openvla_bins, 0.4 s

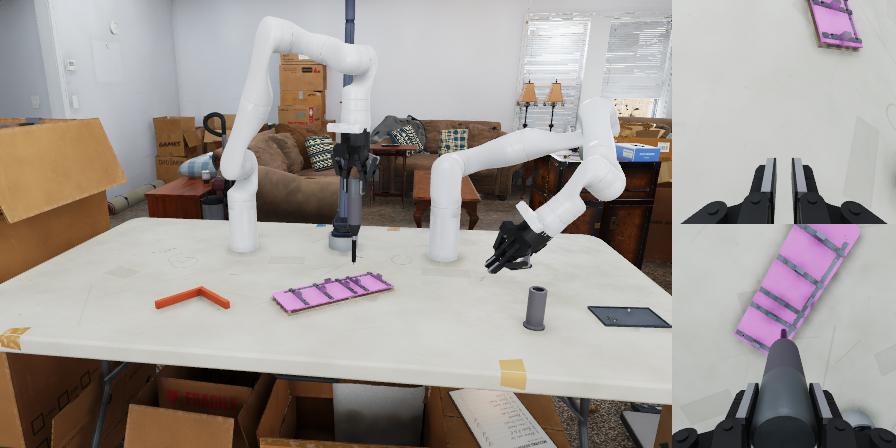R 49 -103 1280, 0 96 28, -87 -14 47, 37. L 402 100 1237, -61 65 45, -22 -69 69, 11. Camera 542, 0 -96 -28

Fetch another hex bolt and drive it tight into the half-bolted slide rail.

122 146 137 128 111 123 0 202 135 115 141 98 66 33
